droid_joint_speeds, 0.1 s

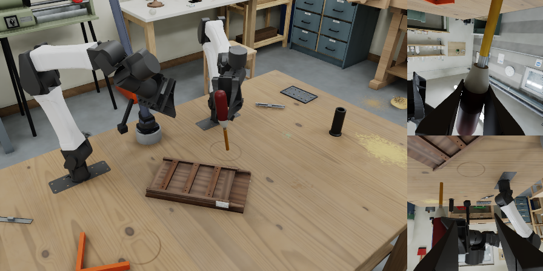R joints 38 -12 94 63 50 -52, 249 -48 253, -5 77 -63, -98 -17 -12, 58. L joints 21 -33 143 -14 56 -10, 344 94 233, 57 -82 -9, 82 56 12, 35. Camera 1027 -464 782, -67 47 -58, 59 81 -2

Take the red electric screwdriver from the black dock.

[0.00, 0.00, 0.00, 0.00, 0.00, 0.00, 0.23, 0.53, 0.09, 0.09, -0.15, -0.16, -0.01, 0.60]
